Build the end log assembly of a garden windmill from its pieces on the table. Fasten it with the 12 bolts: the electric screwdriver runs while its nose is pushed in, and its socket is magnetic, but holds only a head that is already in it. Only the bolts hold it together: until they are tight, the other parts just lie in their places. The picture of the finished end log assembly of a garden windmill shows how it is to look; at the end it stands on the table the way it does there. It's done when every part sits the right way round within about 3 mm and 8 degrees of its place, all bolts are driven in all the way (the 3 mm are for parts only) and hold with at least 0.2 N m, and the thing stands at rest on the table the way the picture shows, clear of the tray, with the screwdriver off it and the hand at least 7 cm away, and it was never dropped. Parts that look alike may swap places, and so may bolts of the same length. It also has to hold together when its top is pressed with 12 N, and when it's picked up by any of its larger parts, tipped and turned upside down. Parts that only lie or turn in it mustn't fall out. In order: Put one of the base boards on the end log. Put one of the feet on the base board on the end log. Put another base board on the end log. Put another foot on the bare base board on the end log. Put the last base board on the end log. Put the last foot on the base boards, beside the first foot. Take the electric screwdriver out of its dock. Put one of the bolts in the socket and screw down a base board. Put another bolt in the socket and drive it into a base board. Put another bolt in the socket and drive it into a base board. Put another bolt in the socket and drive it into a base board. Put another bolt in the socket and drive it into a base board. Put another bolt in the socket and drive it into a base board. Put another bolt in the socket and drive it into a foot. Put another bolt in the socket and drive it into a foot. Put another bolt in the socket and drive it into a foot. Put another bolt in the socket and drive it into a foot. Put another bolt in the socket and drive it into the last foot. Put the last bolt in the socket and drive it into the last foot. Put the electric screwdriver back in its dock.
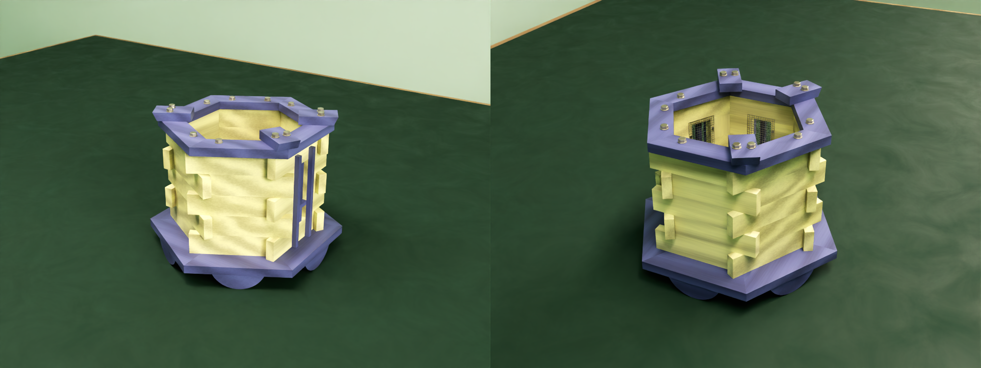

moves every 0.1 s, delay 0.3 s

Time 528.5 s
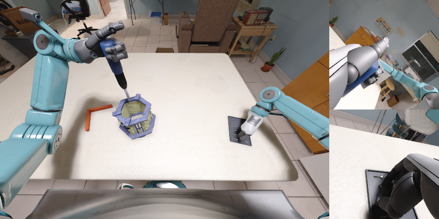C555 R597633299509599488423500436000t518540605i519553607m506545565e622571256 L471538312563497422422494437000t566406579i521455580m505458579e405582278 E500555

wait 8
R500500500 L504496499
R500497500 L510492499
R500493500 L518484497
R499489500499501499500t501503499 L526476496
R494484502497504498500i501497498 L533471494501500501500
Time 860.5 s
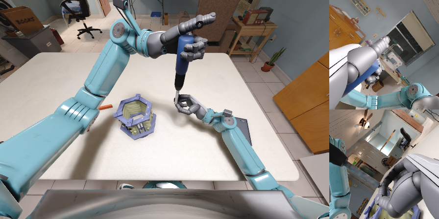C555 R510588317405481475475498597000t518540606i519553607m507545563e586608238 L517531303539497408408498461000t567406580i522451582m505457579e433574295 E500555

R500499499
R501499500
hold
R500498501
hold
hold
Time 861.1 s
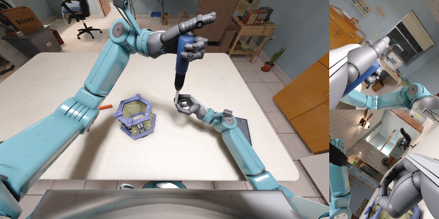C555 R510588317405481475475498597000t518540606i519553608m507545563e586608238 L517531303539497408408498461000t567406580i522451582m505457579e433574295 E500555

hold
R500501500
R499503500
hold
R500502499 Li500501495
hold
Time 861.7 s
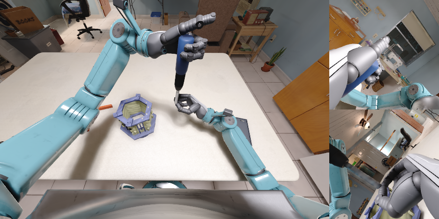C555 R510588317405481475475498597000t519540606i519553607m507545563e586608239 L517532303539497408408498461000t567406580i522451582m505457579e433574295 E500555

hold
hold
hold
hold
hold
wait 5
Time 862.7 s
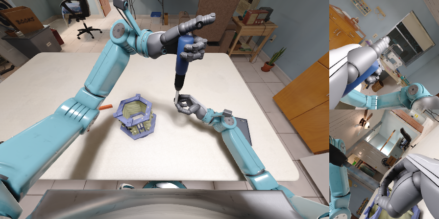C555 R510588317405481475475498597000t519540606i519553607m507545563e586608238 L517532303539496408408498461000t567406580i522451582m505457579e433574295 E500555

Ri501497498
hold
hold
hold
Rt499504498
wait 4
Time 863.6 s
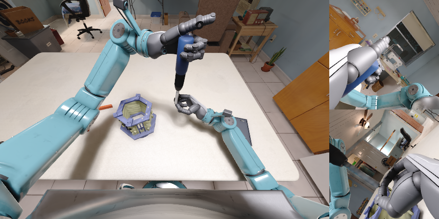C555 R510588317405481475475498597000t519540606i520553607m507545563e586608238 L517532303539497408408498461000t567406580i522451582m505457579e433574295 E500555

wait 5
R500501500t500502499i500498499
Rt500501500i500499500
Rt500499500i500501500
Rt500498500i500502500
Rt500497500i500503500
Rt500497500i500504500m500500501
Ri499503500m500499505
Rm500500506
